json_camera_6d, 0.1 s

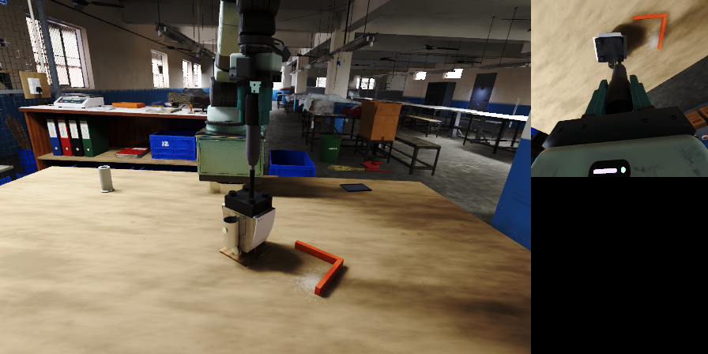R -24 -124 565, -4 95 32, 87 20 -46, 37. Camera 413, 4 -95 -32
{"arm": {"position": [-0.024, -0.124, 0.565], "rotation": [0.497, -0.261, 0.828, 0.867, 0.196, -0.458], "gripper": 0.037}}

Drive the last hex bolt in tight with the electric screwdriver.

{"arm": {"position": [-0.024, -0.120, 0.567], "rotation": [0.497, -0.259, 0.828, 0.867, 0.199, -0.458], "gripper": 0.000}}
